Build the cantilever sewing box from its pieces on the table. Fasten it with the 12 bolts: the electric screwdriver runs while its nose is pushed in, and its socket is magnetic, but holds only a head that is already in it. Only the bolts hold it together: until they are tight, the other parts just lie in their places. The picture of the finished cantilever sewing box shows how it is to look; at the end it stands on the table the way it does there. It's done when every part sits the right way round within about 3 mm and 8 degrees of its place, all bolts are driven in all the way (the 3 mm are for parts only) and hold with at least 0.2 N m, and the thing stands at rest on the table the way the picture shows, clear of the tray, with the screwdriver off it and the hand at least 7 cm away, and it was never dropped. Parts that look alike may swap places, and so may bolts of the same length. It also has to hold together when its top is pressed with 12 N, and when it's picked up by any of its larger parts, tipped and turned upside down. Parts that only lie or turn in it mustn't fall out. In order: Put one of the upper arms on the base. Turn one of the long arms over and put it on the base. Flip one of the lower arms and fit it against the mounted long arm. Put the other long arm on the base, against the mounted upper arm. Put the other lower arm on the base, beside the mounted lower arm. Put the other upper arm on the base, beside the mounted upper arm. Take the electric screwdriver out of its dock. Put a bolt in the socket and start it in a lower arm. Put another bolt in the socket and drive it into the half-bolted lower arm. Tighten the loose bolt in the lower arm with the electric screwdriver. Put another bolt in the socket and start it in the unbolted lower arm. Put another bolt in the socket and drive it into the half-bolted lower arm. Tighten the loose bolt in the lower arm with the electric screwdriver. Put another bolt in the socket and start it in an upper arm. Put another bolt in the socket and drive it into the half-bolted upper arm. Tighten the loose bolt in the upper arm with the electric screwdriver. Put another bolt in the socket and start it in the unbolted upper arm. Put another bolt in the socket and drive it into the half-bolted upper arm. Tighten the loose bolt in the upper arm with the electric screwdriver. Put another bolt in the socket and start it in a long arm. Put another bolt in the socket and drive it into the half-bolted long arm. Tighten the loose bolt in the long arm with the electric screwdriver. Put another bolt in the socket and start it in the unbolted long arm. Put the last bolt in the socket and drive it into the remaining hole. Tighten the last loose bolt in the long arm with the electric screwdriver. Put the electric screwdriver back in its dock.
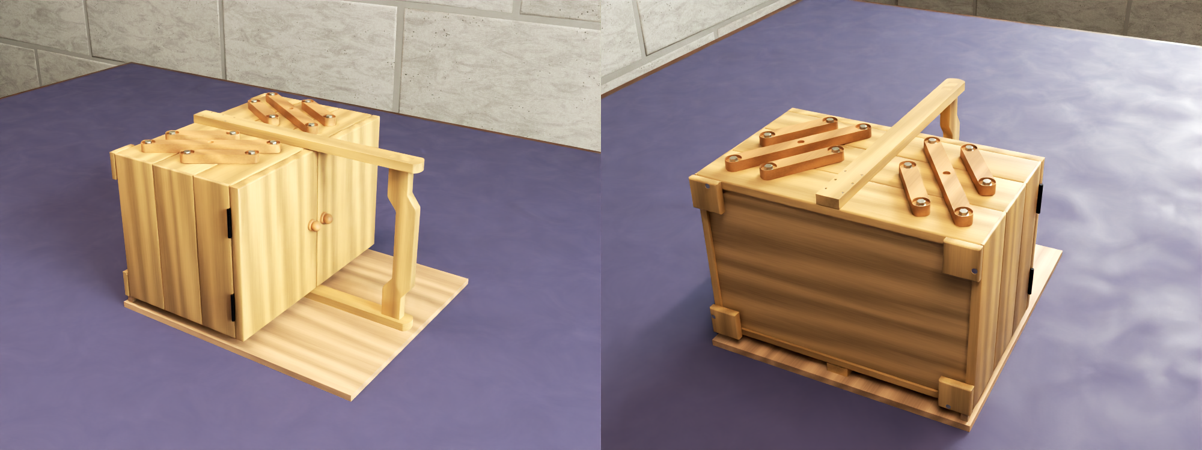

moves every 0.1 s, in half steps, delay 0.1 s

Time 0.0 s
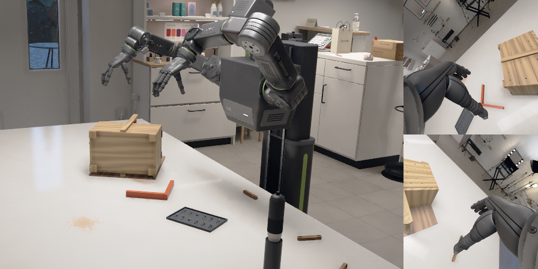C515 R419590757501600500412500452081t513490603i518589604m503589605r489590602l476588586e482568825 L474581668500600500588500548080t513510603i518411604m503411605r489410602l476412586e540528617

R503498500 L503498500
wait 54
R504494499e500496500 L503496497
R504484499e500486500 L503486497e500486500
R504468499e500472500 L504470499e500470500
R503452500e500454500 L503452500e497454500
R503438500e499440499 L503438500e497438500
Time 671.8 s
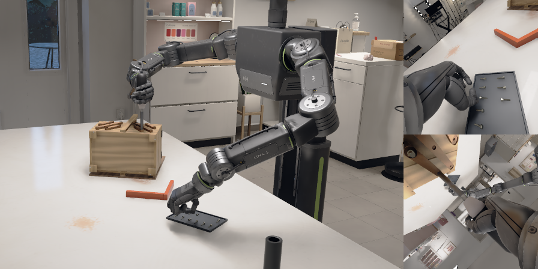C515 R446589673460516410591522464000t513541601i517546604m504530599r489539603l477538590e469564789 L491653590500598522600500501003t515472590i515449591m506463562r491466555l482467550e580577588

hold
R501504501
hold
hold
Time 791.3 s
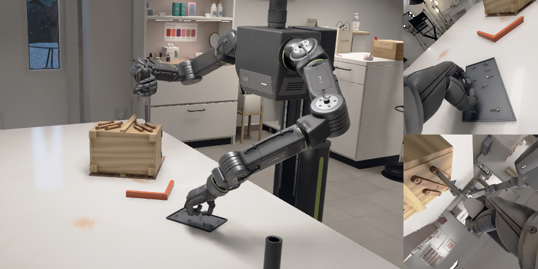C515 R447588697460516410591518462000t514540602i518546604m504529598r489539603l477539591e489583802 L503654589504597522598500481003t515472590i515449592m506463563r492466555l482467550e587577588

L505504511499496501500
Rl501498499 L504504510499496501500
Rl501499500 L504504510500496500500
L504506510500496500500
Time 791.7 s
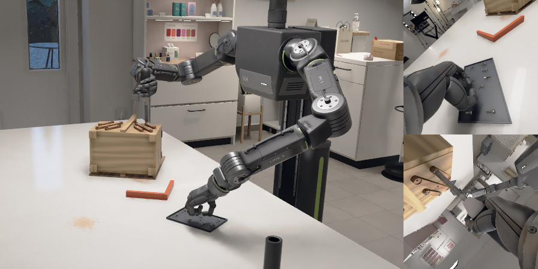C515 R447588697460516410591518462000t514540601i519545604m504529598r489539603l477539590e489583802 L503654591503598522599500484003t515472590i515449592m506463563r492466555l482467550e588577588

L505506511500496500500
Rl501498499 L504506513500496500500
L504504513500496500500
L504504510500496500500
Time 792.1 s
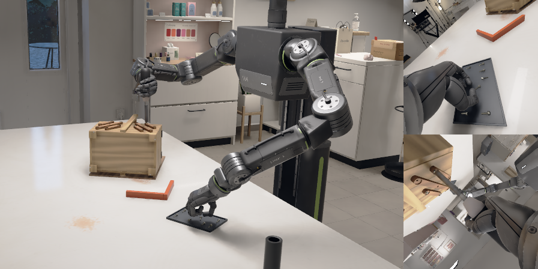C515 R447588697460516410591518462000t514540601i519545604m504529598r489539603l477538590e489583802 L504656593503598522599500486003t515472590i515449592m506463563r492466555l482467550e589577588

L505504509
L504504507500498500500
L503506506
Rt504516493 L501498501
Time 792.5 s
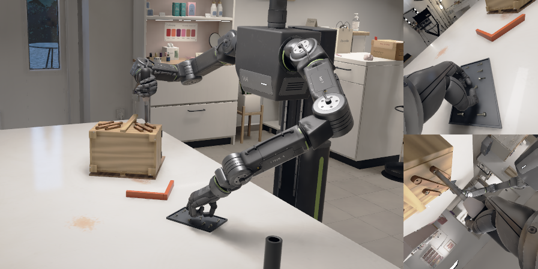C515 R447588697460516410591518462000t514540601i519545604m504529598r489539603l477538590e489583802 L504657594503598522599500487003t515472590i515449592m506463563r492466555l482467550e589577588

hold
hold
Rt504516492
hold
Rl500499500
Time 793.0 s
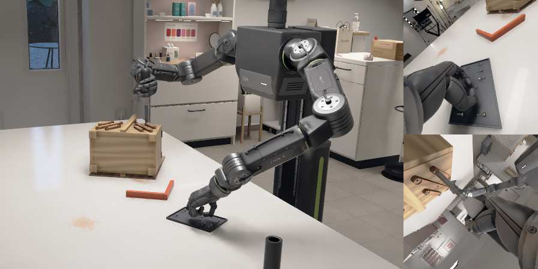C515 R447588697460516410591518462000t514541601i519546604m504529598r489539603l477539591e489583802 L504656594503598522599500487003t515472590i515449592m506463563r492466555l482467550e589577588

hold
Ri498483491 L501502501
L501506501
L501510501
L501510501
L501508501
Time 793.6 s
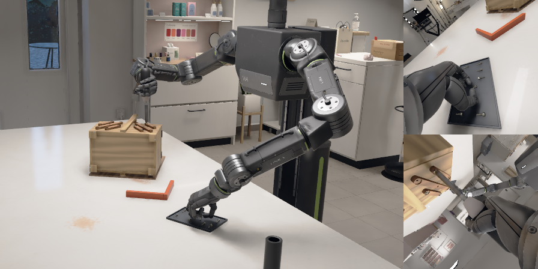C515 R447588697460516410591518462000t514540601i516546604m504529598r489539603l477539591e489583802 L504658594503598522599500487003t515472590i515449592m506463563r492466555l482467550e589578589

L501506501
hold
L501502501
L503502500
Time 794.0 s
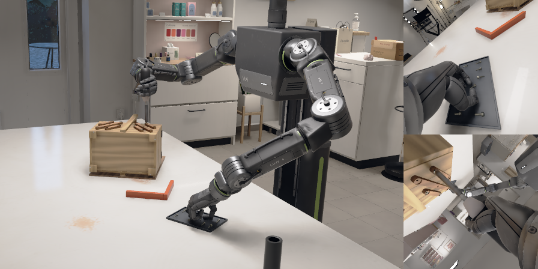C515 R447588697460516410591518462000t514540601i516546604m504529598r489539603l477539591e489583802 L504659594503598522599500487003t515472590i515449592m506463563r492466555l482467550e588578589

L503504500
hold
L501502501
L501498501
Li500499500
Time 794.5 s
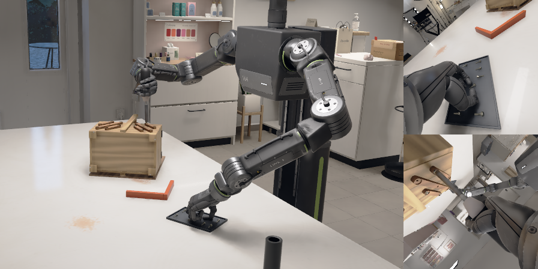C515 R447588697460516410591518462000t514540601i516546604m504529598r489539603l477539591e489583802 L504659594503598522599500487003t515472590i515449592m506463563r492466555l482467550e588579589

hold
Rt504516493
hold
Rl500498499
Rt504517492i500483492
L503502500
Rl500499500 Li500501500
Rt504516492 Lt500497499i500503499m500500499
L501502501t501495498i501505498m500500497r500500498l500500498
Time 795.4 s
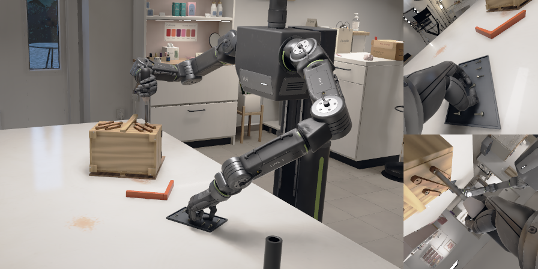C515 R447588697460516410591518462000t514541602i518546604m504529598r489539603l477539591e489583802 L504659594503598522599500487002t515472590i515450592m506463562r492466555l482467550e588579589

Ri498483491 L501502501t500494498i501505498
Rt503515493 Li501504498m500500497r500500498
Lt500497499i500503499m500500497r500500498l500500498
Rl501498499 Lt500499500r500500498
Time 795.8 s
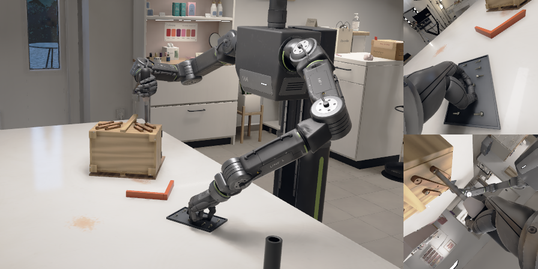C515 R447588697460516410591518462000t514541601i518546604m504529598r489539603l477539591e489583802 L504660594503598522599500487000t515466588i516454590m506463558r492466553l482467547e588579589

Lt500498500i500503500m500500497r500500498l501500498
Lt500497499i500503499r500500498l501499498
Lt500496499m500500497r500500498
Li501504499r500500498l500500498
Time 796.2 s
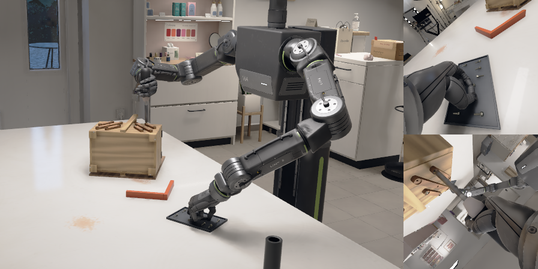C515 R447588697460516410591518462000t514541601i518545604m504529598r489539603l477539590e489583802 L504660594503598522599500487000t515466589i516455590m506463555r492466550l483466545e588579589

Li501504498m500500498r500499498l500500498
Lm500499498
Lr500499498l500499499
Lt500498499i500503499
Li500502499m500500501r500499500l500499501
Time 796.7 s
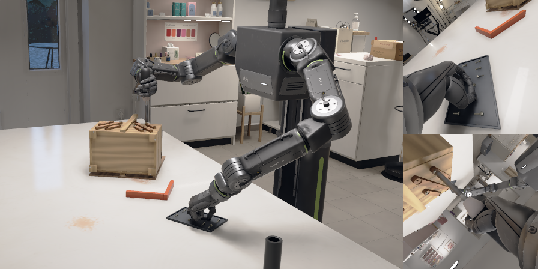C515 R447588697460516410591518462000t514541601i518545604m504529598r489539603l477539590e489583802 L504659594503598522599500487000t515466589i516455591m506462553r492465548l482466543e588579589

L501498501m500500502r500500501l500500501
L503494500l500500502
L503488500m500500502r500500501
L501484501t501497499i501503498
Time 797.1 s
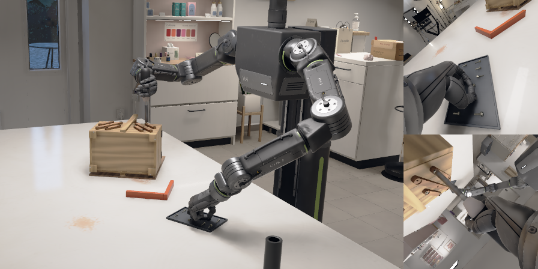C515 R447588697460516410591518462000t514541601i518545604m504529598r489539603l477539590e489583802 L504659594503598522599500487000t515466589i516455591m506462554r492465548l482465544e589579589

L501482501i501504498
L501482501t501496499m500500499r500500499l500500499
Rt504516492 L501484501m500500498
Lt500495498i500505497r499499498l500500498
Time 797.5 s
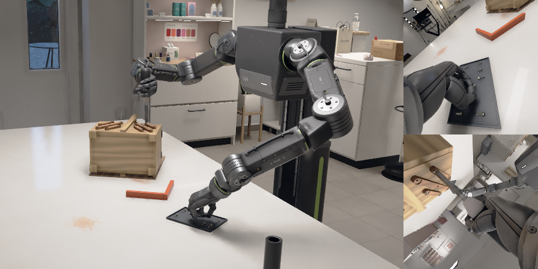C515 R447588697460516410591518462000t514541601i518545604m504529598r489539603l477539590e489583802 L504657594503598522599500487000t515466589i516455591m506462555r492465549l482465544e589577588

hold
Rt504515493 Li501505497m500500499
hold
hold
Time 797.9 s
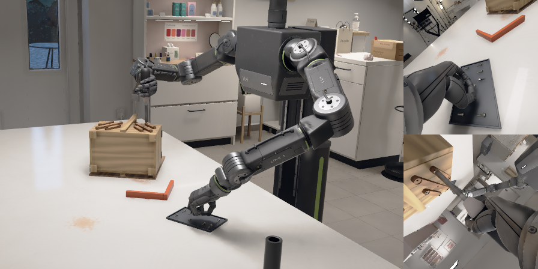C515 R447588697460516410591518462000t514541601i519546604m504529598r489539603l477539590e489583802 L504656594503598522599500487000t515466590i516455591m506462553r491464547l482465543e590577588

hold
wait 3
Lt501496498
hold
hold
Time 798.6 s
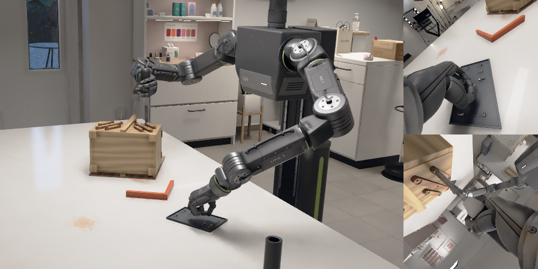C515 R447588697460516410591518462000t514541601i518545604m504529598r489539603l477539590e489583802 L504656594503598522599500487000t515466590i516455591m506462553r491464547l482465543e590577588

hold
Ri498483491
hold
hold
hold
Rl500499500
hold
hold
hold
hold
hold
hold
hold
Rl501498499
hold
hold
hold
Rl500499500
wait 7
Rl501498499
hold
hold
hold
Rl500499500
hold
hold
hold
hold
hold
hold
Li501506496
hold
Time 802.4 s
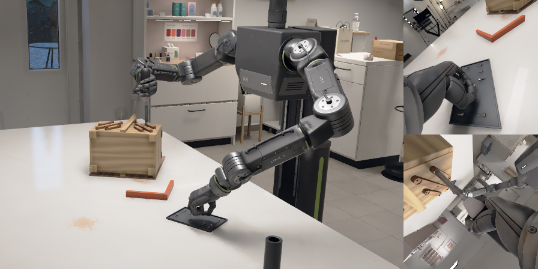C515 R447588697460516410591518462000t514540602i518546604m504529598r489539603l477539591e489583802 L504656594503598522599500487000t515466590i516455591m506462553r491464547l482465543e590577588

hold
hold
Rl501498499
hold
hold
hold
Rl500499500
hold
hold
hold
hold
hold
hold
hold
hold
Rl501498499
hold
hold
hold
Rl500499500
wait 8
Rl501498499
hold
hold
hold
Rl500499500
hold
Rt505516492
hold
hold
hold
Lt500496499
hold
hold
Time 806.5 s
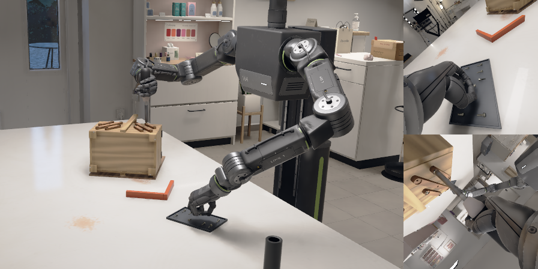C515 R447588697460516410591518462000t514540601i518546604m504529598r489539603l477539591e489583802 L504656594503598522599500487000t515466590i516455591m506462553r491464547l482465543e590577588

Rl501498499
hold
Rt504516492
Rm501498498
hold
Rl500499500
hold
Rm500498499
hold
Rl501498499
Rm500499499
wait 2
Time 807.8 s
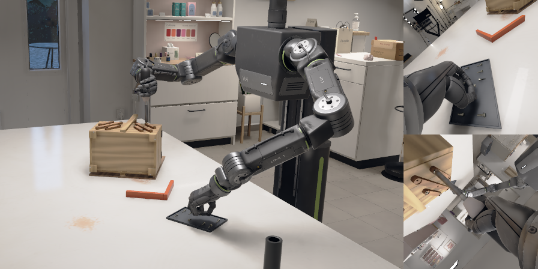C515 R447588697460516410591518462000t514540601i518546604m504529598r489539603l477538590e489583802 L504656594503598522599500487000t515465590i516455591m506462553r491464547l482465543e590577588

hold
Rm500499500
hold
hold
Rl500499500
hold
Rt505516493
hold
Rt505516492
hold
hold
hold
hold
Rl501498499
hold
hold
hold
hold
hold
hold
Rl500499500
hold
hold
hold
hold
hold
hold
hold
hold
Rl501498499
hold
hold
hold
hold
hold
hold
Rl500499500
hold
hold
hold
hold
hold
hold
hold
hold
hold
Rl501498499
hold
hold
hold
hold
hold
hold
Rl500499500
hold
hold
hold
hold
hold
hold
hold
Rm500499500
hold
hold
Rm500499499
hold
hold
Rl501498499
hold
hold
hold
hold
hold
hold
hold
Rl500499500
hold
hold
hold
hold
hold
hold
hold
hold
hold
hold
hold
hold
hold
hold
hold
hold
Rl501498499
hold
hold
hold
hold
Lt500497499
hold
hold
Rl500499500
hold
hold
hold
hold
hold
hold
hold
hold
hold
hold
hold
hold
hold
hold
Rl501498499
Rt504516492
hold
hold
hold
hold
hold
Rl500499500
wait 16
Rl501498499
hold
hold
hold
Lt500495498i502508495
R501496501 L500496506t501490495i503512491m500500501r500500501l500500501
R503494500l500499500 L498494510t502485490i504516486
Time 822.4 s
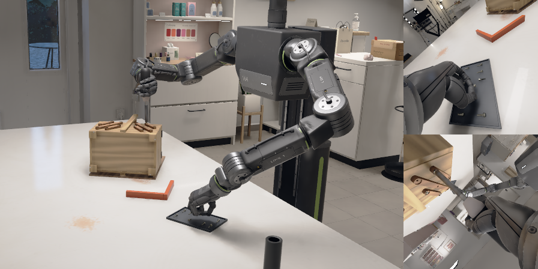C515 R447588697460516410591518462000t514541601i518546604m504529598r489539603l477538590e489583802 L504656594503598522599500487000t515465590i516455591m506463553r491464547l481465543e590577588

R503490500 L494490520
R504486502 L489486529t502484490i504517486r500500499l501500500
R507484499499504496500 L485482542m500500499
R510482493496506493500 L480478552l500500499
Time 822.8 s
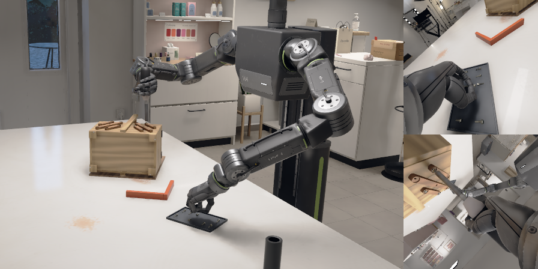C515 R447586697459516410591517462000t514541601i518546604m504529598r489539603l477539591e488583802 L502654598503598522599500487000t515465590i516455591m506463553r491464547l482465543e589576588

R516484485493512490500 L476474562
R522488479489516486500 L474472569
R529494473486522483500 L473470573
R535500467484526477500 L471468574
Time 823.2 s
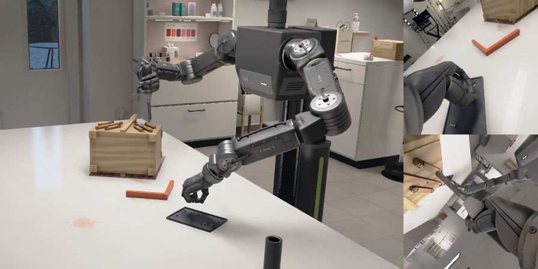C515 R449585693453514413588508454000t514540601i518546604m504529598r489539603l477539591e490584803 L498650608503598522599500487000t514465590i516455591m506463553r491464547l481465543e587576588

R538504461481528474500 L471468577
R541508459480530473500 L472468576
R541508456478532471500 L471466577e467508503
R544506456478532471500 L470466576
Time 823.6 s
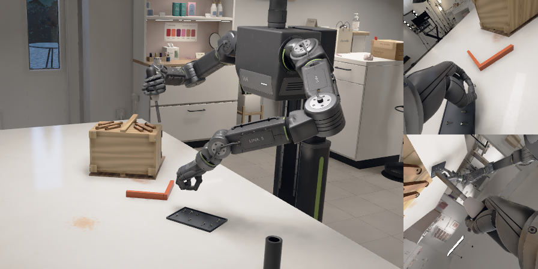C515 R455586687441513421579490439000t514540601i518546604m504529598r489539603l477539591e492586803 L493645621503598522599500487000t514465590i516455591m506463553r491464547l481465543e582577588

R548504455475532471500 L470466576
R552502459475532471500 L471468574
R552504465475532471500 L473470573
R550508472478532471500 L476472567
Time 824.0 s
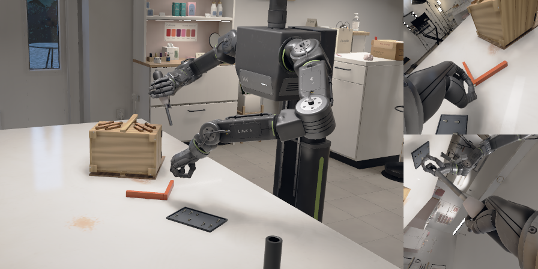C515 R462587680429513431564469429000t514540601i518546604m504529598r489539603l477539591e485581800 L488640633503598522599500487000t514465590i516455591m506463553r491464547l481465543e576579590

R549516473481532471500 L481474559
R546520473481532471500 L483480549
R539528477481532468500 L488486536
R533532480480532470500 L492490524
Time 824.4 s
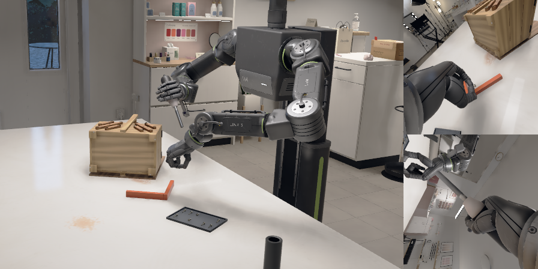C515 R468590676420518443543451424000t514540601i518546604m504529598r489539603l477539591e485590793 L484636641503598522599500487000t514465590i516455591m506463553r491464547l481465543e571582592

R524540485480532470500 L497492514
R519548491478532471500
R513554496478534471500
R510558499478534471500
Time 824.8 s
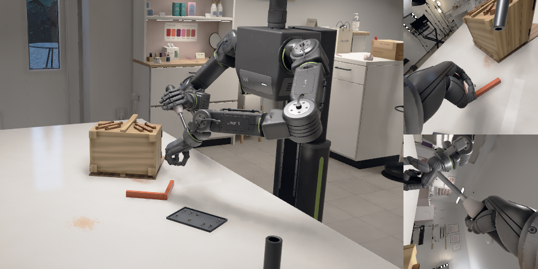C515 R471598674414526455520436426000t514540601i518546604m504529598r489539603l477539591e493604786 L484636643503598522599500487000t514465590i516455591m506463553r491464547l481465543e570582592

R510560502478534471500e562556463
R511562503480532470500l501498499 L501500501
R513562505480532470500 Lt503485490
R514562506480532470500
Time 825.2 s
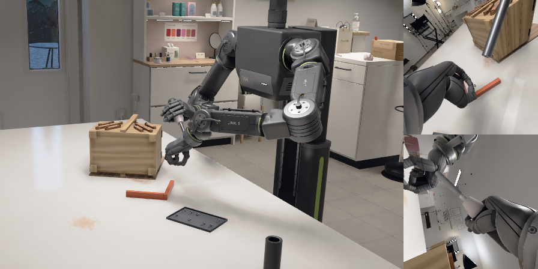C515 R472609674412535467495426433000t514540601i518546604m504529598r489539603l477538590e504612780 L484636643503598522599500487000t514465590i516455591m506463553r491464547l481465543e570582592

R515560507478534471500
R517560509478534471500
R517560512478534471500l500499500
R518560513478534471500
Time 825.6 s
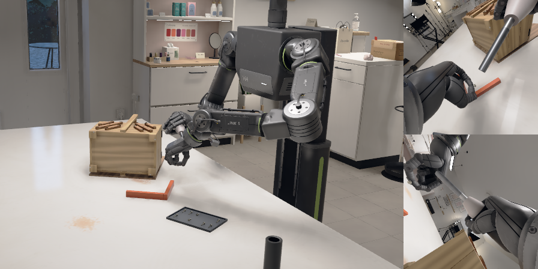C515 R475619676414546478471421446000t514540601i518546604m504529598r489539603l477538590e514618774 L484636643503598522599500487000t514465590i516455591m506463553r491464547l481465543e570582592

R521560516478532471500e583526468
R524560516480532470500e597524469
R526560519480532470500e604520467
R526558519478532471500e603512466
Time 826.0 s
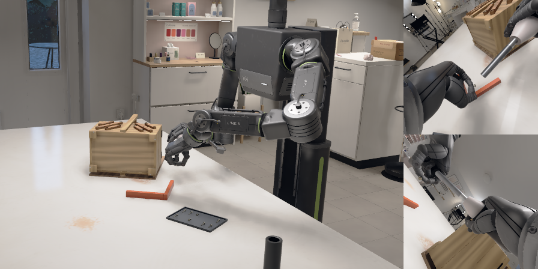C515 R478630678419558487450422463000t514540601i518546604m504529598r489539603l477539591e529622769 L484636643503598522599500487000t514465590i516455591m506463553r491464547l481465543e570582592

R524554516480530473500e594508463
R520550509482528475500
R516540499486524480500
R512532492489518483500
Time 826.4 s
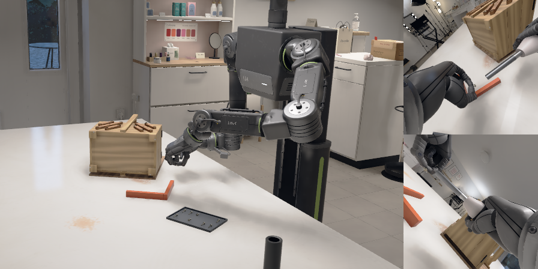C515 R481639680426567493435427481000t514540601i518546604m504529598r489539603l477539591e541624763 L484636643503598522599500487000t514465590i516455591m506463553r491464547l481465543e570582592

R506520486492512488500
R505512485495508491500
R502504484
R500500489
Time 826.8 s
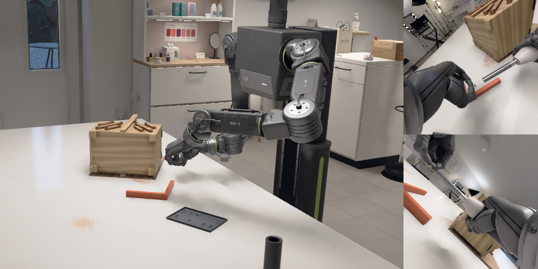C515 R482642678430571495430430487000t514540601i518546604m504529598r489539603l477539591e543624758 L484636643503598522599500487000t514465590i516455591m506463553r491464547l481465543e570582592

R499498493t505516492
R500498497
Rl500498499
hold
hold
